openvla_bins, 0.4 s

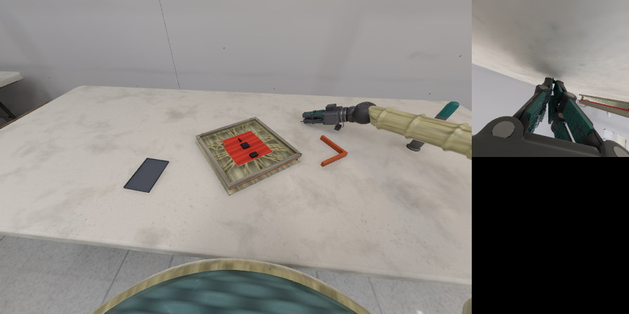R 351 -194 861, -70 -8 71, -63 54 -55, 5. Base. Head 6 44. Camera 1260, 0 -71 -70

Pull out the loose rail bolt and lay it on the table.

128 128 128 128 128 128 16 128 128 128 128 128
